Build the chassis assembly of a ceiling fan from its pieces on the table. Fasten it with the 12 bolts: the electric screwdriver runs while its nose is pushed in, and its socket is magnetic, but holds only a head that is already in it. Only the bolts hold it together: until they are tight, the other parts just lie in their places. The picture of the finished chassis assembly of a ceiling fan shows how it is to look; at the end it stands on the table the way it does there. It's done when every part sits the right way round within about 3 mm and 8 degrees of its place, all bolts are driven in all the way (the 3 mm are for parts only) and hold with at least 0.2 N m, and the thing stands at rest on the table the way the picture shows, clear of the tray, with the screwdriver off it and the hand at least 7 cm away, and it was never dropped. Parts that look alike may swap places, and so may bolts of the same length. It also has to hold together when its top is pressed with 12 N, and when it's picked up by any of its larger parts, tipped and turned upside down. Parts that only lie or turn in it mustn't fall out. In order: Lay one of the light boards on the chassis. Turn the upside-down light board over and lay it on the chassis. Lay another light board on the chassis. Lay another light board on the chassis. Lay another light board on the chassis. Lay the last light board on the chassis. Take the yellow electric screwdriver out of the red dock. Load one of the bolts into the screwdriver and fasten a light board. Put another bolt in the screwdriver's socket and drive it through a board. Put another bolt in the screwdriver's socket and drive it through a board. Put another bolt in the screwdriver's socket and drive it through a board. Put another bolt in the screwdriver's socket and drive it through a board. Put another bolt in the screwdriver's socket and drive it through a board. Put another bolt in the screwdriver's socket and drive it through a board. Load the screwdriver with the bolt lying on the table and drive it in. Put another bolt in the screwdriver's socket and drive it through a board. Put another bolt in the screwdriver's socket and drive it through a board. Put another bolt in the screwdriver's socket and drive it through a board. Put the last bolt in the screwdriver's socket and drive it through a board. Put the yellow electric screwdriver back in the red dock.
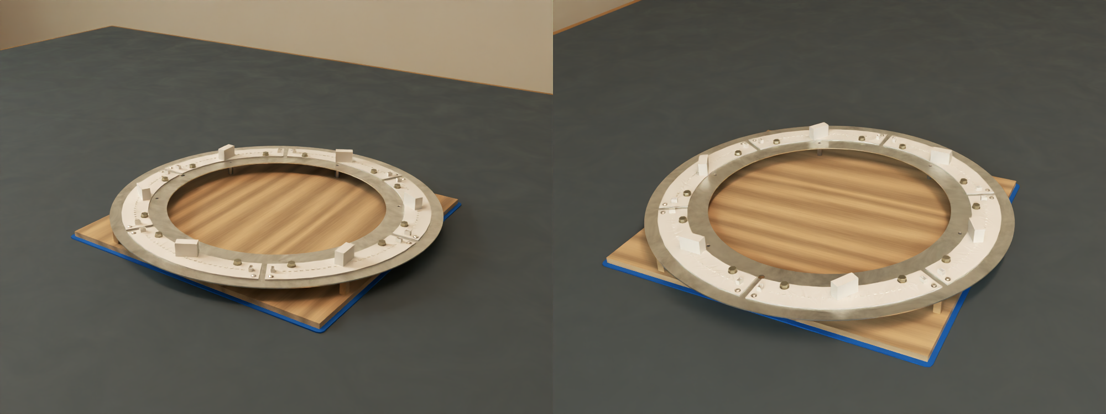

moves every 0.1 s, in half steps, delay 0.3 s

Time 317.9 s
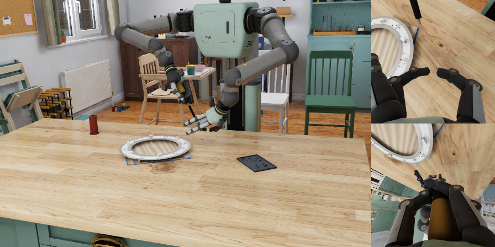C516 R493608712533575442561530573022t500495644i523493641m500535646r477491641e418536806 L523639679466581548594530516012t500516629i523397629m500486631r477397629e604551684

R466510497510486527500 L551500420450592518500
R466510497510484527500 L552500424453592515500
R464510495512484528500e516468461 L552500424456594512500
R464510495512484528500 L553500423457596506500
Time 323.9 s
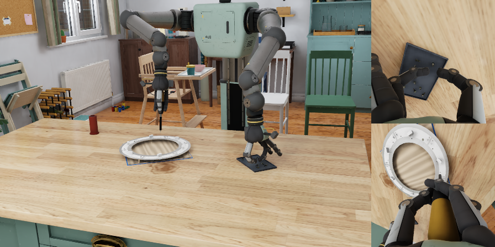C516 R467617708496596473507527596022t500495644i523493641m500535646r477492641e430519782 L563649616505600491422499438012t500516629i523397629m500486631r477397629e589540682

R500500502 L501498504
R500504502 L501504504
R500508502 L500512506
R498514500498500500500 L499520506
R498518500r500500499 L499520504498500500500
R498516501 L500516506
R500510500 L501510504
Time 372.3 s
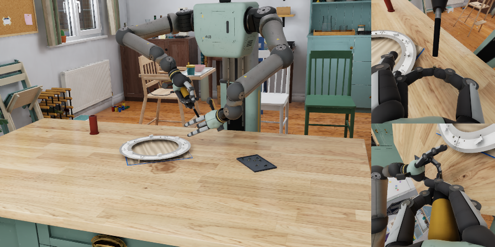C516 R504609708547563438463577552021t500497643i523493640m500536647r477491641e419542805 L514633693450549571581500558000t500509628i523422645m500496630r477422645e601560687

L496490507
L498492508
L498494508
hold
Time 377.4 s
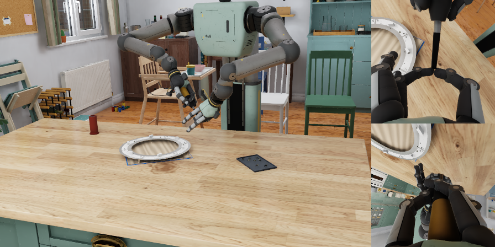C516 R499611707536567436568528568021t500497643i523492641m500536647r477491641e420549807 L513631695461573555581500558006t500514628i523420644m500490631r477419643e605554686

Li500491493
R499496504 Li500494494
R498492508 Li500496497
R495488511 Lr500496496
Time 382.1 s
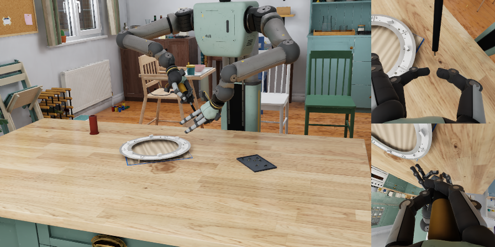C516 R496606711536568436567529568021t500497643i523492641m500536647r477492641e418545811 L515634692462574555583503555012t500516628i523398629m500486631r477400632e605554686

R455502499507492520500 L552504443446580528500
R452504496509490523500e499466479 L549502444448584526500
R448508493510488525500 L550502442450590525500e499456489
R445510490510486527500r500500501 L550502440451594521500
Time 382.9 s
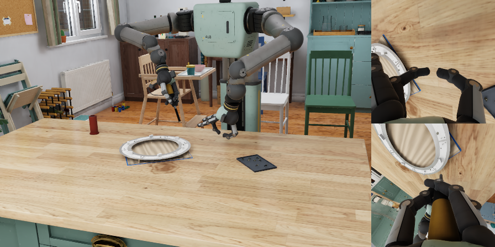C516 R477609708522582447547539580021t500497643i523492641m500536647r477492641e418535805 L536639667479593531571537439012t500516628i523398629m500486631r477400632e607538682

R447510491513486524500 L550502442467600500500
R447510491513486524500 L548502442470600497500
R448510493513486524500e518476463 L549504444473600491500
R454508493511486521500 L546506448476594488500
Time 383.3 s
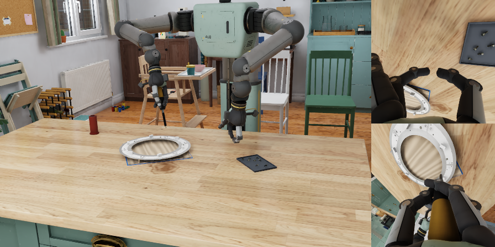C516 R464612706510590457530538587021t500497643i523492641m500536647r477491641e420531799 L547640653491598515507516401012t500516628i523398629m500486631r477400632e607531681

R458510494512488517500 L543512451481586487500e484502498
R466508496511490515500 L536522462486568488500
R472502495507492512500r500501500 L525528473492544490500e490530499
R480500499506494510500e511490480 L517524484495524495500
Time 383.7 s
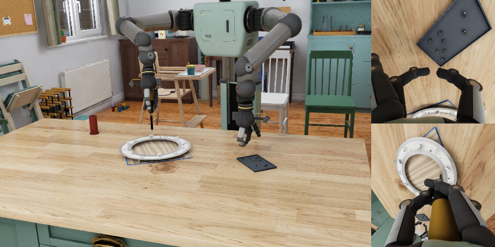C516 R452616704499594467513533593021t500497643i523492641m500536647r477491641e423527792 L559642639503600498434500425012t500516628i523398629m500486631r477400632e604527681

R487500501505496505500 L510520494e489522501
R492496498 L503508497
R499504506501500502500
L500498502498500500500
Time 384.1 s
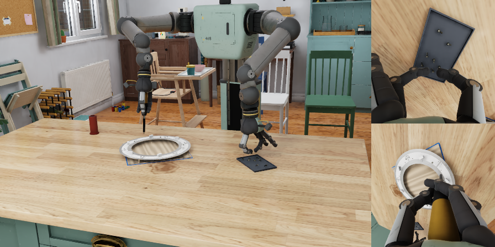C516 R447616702494595471507529595021t500497643i523492641m500536647r477491641e425524789 L563647634507600493419501441012t500516628i523398629m500486631r477400632e603531681

hold
L499498504
hold
hold
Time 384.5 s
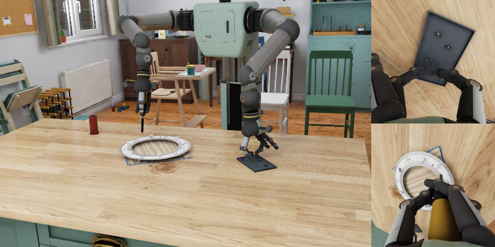C516 R447617703493596472506529596021t500497643i523492641m500536647r477491641e426525788 L563649634507599492419501441012t500516628i523398629m500486631r477400632e603532681

hold
hold
hold
hold
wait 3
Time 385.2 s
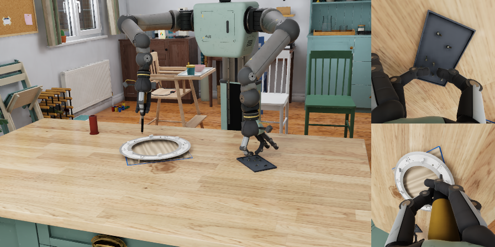C516 R447617703493596472506529596021t500497643i523492641m500536647r477491641e426525788 L563649634507599492419501441012t500516628i523398629m500486631r477400632e603533681

hold
hold
hold
hold
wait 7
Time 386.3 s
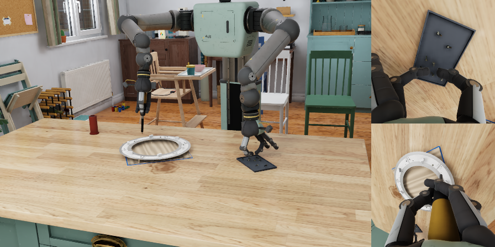C516 R447617703493596472506529596021t500497643i523492641m500536647r477491641e426525788 L563649634507599492419501441012t500516628i523398629m500486631r477400632e603532681

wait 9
Rr500501501
hold
hold
hold
Rr500499500
hold
hold
hold
R500500502 L501500502
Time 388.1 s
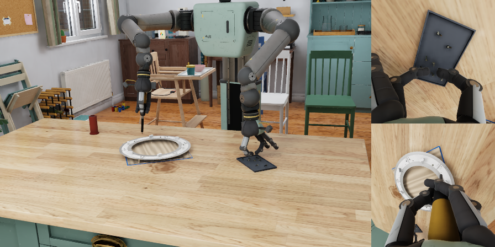C516 R447617703493596472506529596021t500497643i523492641m500536647r477491641e426525788 L563649634507599492419501441012t500516628i523398629m500486631r477400632e603532681

R500506500 L501506502
R499514498 L500516502
R499518498 L500522502500498500500
R499518498498500500500 L501522502
R498512500 L499514504
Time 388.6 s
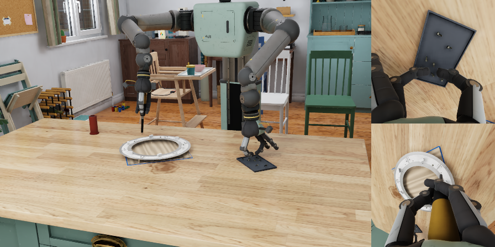C516 R447618702493596472506529596021t500497643i523492641m500536647r477491641e426526788 L563650634507599492419501441012t500516628i523398629m500486631r477400632e602534681

R500506502 L499506504
R500504502r500500499 L501504504m500501500r500497497
R501502502 Lt500496500m500504500
R501502502 Lm500505500
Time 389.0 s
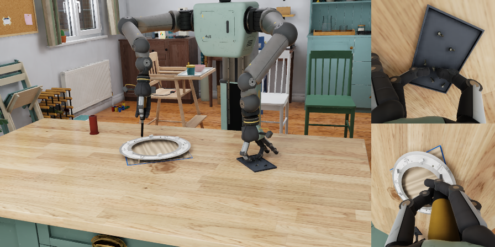C516 R446623701493595471506530595021t500497643i523492641m500536647r477491641e426528787 L563655634507599493420501441012t500516628i523398629m500486631r477400632e600536681

Lt500496501
R500500506 Lt500496501m500505501
R502502507 Lm500504501
R502502509r500501501 Lt500497500m500504500
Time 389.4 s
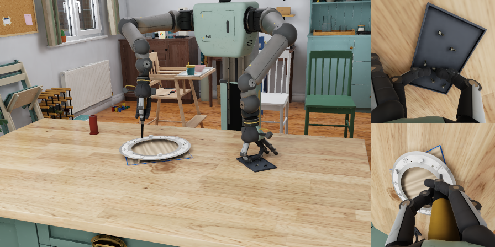C516 R447623701493595471506530595021t500497643i523492641m500536647r477491640e426529787 L563655634507599493420501441005t500513628i523398629m500490630r477401632e600537681

R502502509 Lt500496500
R500502506 Lt500496500
R498498500507500498500 Lt500500499m500503499r500497497
R494496492514500495500r500499500 L501498502t500499498i500504503m500506496r500499499
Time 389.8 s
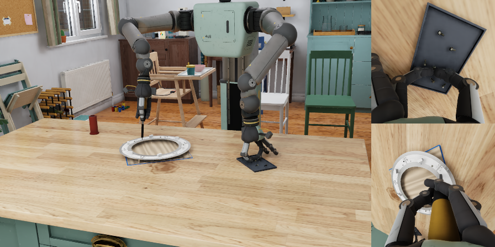C516 R447624702493595471506530595021t500497643i523492640m500536647r477492641e426529788 L563655634507599492420501441000t500509629i523398629m500494631r477401632e600537681

R493496486518500492500 L501496502t500497497i500506505m500508495r500503502
R496498483518500492500 L501492502i500506505r500505504
R496498483518500494500 L500482502i500506505r500506505
R494498484518500494500 L500474502i500506505m500507496r500505504
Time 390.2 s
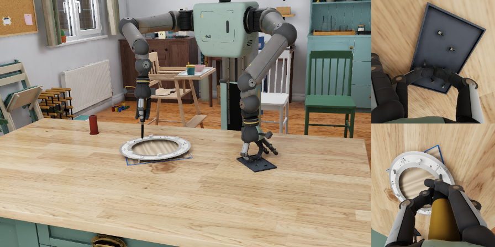C516 R446624701495597476507524597021t500497643i523492640m500536647r477491641e429528783 L563655634507599493420501441000t500509628i523400631m500495630r477402633e600536681

R494496490512500495500 L501472502i500507505r500503502
L501474502i500507504
R500496502 L499482504r500502501
Li500506503
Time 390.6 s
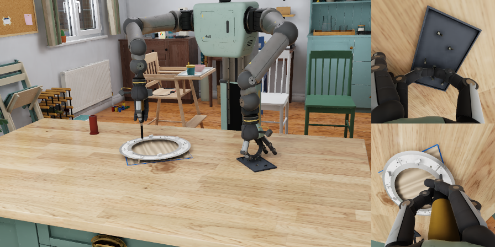C516 R445625697500599489508511599021t500497643i523492640m500536647r477491641e437528774 L563651634507599493420501441000t500509628i523406637m500495630r477409638e602534681

Li500507504
Li500507504
L501498502i500506503
hold
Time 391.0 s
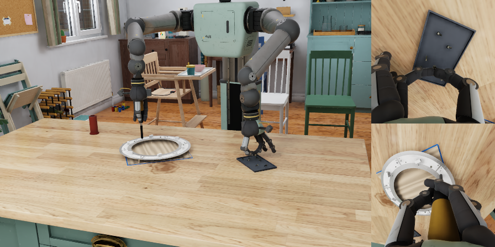C516 R445624697501599490508510599021t500497643i523492640m500536647r477491641e437528774 L563649634507599492420501441000t500509628i523414641m500495630r477415642e603533681

R499498504 Li500503501
R500504502
R500510502r500499499
R501514502
R501510504 L500498502
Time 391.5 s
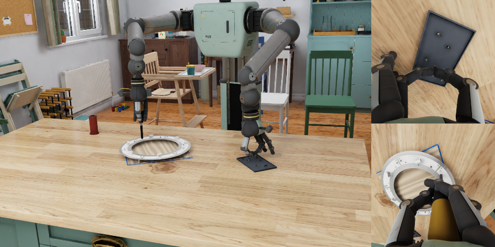C516 R445625696501599490508510599021t500497643i523492640m500536647r477491641e437528773 L563649634507599493420501441000t500509628i523422645m500495630r477416643e603533681

R500508506
R500508506r500501500
R500510506
R499510506
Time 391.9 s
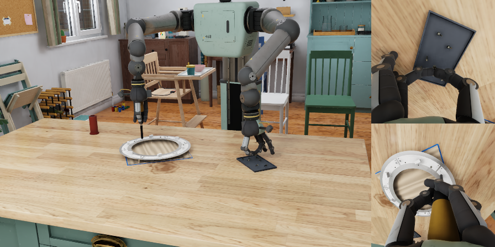C516 R445626697500600490508510599021t500497643i523492640m500536647r477491640e438529773 L563649634507599493420501441000t500509628i523422645m500495630r477416643e603533681

hold
R499510504
hold
R501510504
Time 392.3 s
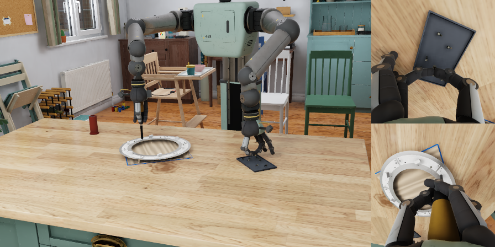C516 R445626697501599490508510599021t500497643i523492640m500536647r477491640e438529773 L563649634507599493420501441000t500509628i523422645m500495630r477416643e603533681

Rt500517490
hold
R500510506500500500500
hold
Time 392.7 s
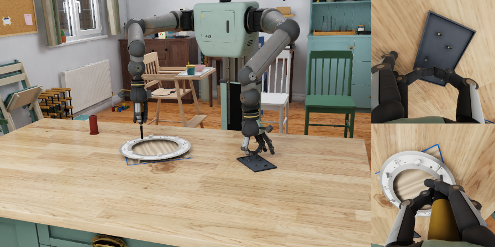C516 R445626696501600490508510599021t500497643i523492640m500536647r477491640e438529773 L563649634507599493420501441000t500509628i523422645m500495630r477416643e603533681

R500510506502500499500
hold
R500512506
hold
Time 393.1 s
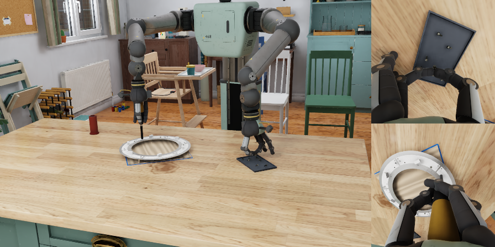C516 R445626696500600491508509599021t500497643i523492640m500536647r477491640e439529772 L563649634507599493420501441000t500509628i523422645m500495630r477416643e603533681

R500510508502500500500
Rr500501501
R500512506502500499500
hold
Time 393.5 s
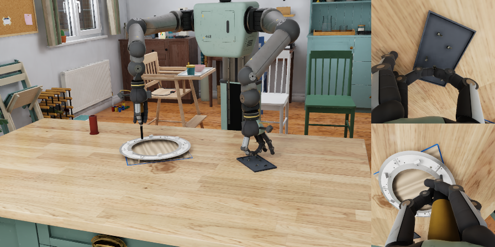C516 R445627696501600491508509599021t500497643i523492640m500536647r477491640e439530772 L563649634507599493420501441000t500509628i523422645m500495630r477416643e603533681

hold
R500510508502500500500r500499500
hold
R500512508
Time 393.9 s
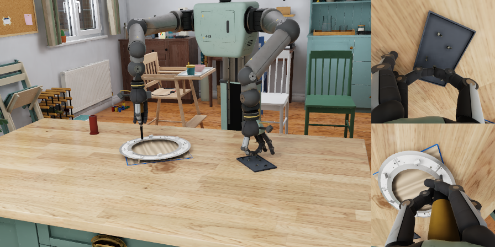C516 R445627696501600492508508599021t500497643i523492640m500536647r477492641e440530771 L563649634507599493420501441000t500509628i523422645m500495630r477416643e603533681

Ri500502501
hold
Rr500501500
Ri500500501
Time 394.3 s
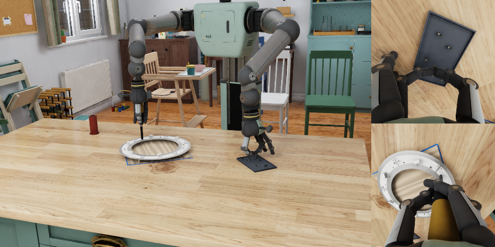C516 R445627696501600493508507599021t500497643i523492640m500536647r477491641e440530771 L563649634507599493420501441000t500509628i523422645m500495630r477416643e603533681

hold
Ri500499500
hold
hold
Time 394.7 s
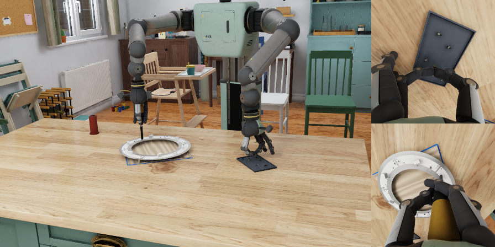C516 R445627696501600493508507599021t500497643i523492641m500536647r477491641e440530771 L563649634507599493420501441000t500509628i523422645m500495630r477416643e603533681

Re504538501
hold
R499512510
hold
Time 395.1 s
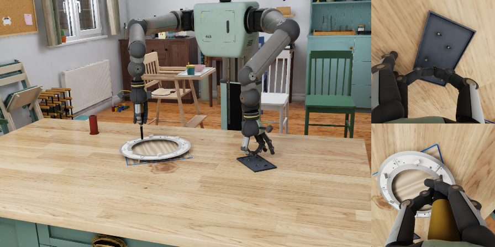C516 R445627696500600493508507599021t500497643i523492641m500536647r477491641e440532771 L563649634507599493420501441000t500509628i523422645m500495630r477416643e602533681

hold
hold
Ri500499499
hold
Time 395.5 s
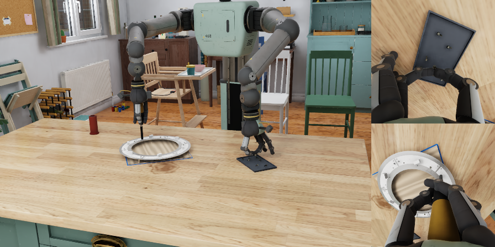C516 R445627696500600493508507599021t500497643i523492641m500536647r477491641e440533772 L563649634507599493420501441000t500509628i523422645m500495630r477416643e602533681

hold
hold
hold
hold
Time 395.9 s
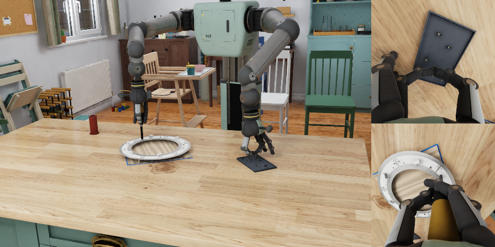C516 R445627696500600493508507599021t500497643i523492640m500536647r477491641e440533772 L563649634507599493420501441000t500509628i523422645m500495630r477416643e602532681

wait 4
Lm500507497
hold
hold
Lm500506496
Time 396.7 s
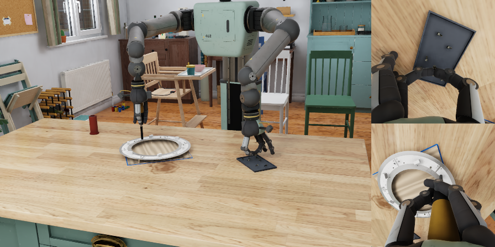C516 R445627696500600493508507599021t500497643i523492640m500536647r477491641e440533772 L563649634507599493420501441000t500509629i523422645m500495630r477416643e602532681

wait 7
Ri500501500
hold
hold
hold
hold
R500510508 L497490505
R500508508 L494482509500498500500
R500504508e506494493 L488474515503486505500
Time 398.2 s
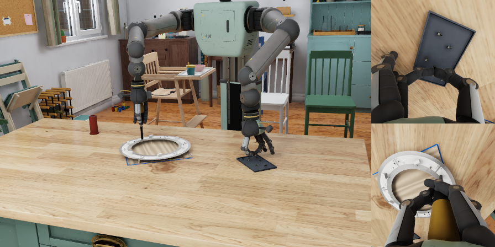C516 R445627696500600493508507599021t500497643i523492640m500536647r477491641e440533772 L563648634507599493420501441000t500509629i523422645m500495631r477416643e602532681

R499498510 L479470526506472508500
R501490511 L468474537514450512500
R505484512500498498500 L461482548521428516500
R517474513497494495500 L458490553530412514500
